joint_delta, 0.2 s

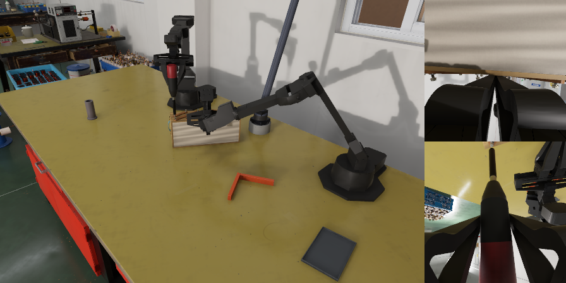R joints 47 -8 100 1 39 -1, 383 -125 285, 51 55 -66, -73 68 0, 36. L joints 49 38 77 78 71 -111, 276 -64 135, -56 -77 -31, 81 -59 -1, 0. Camera 1002 781 664, -58 -64 -50, -74 67 1

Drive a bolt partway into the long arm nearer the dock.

R500496508500495500490
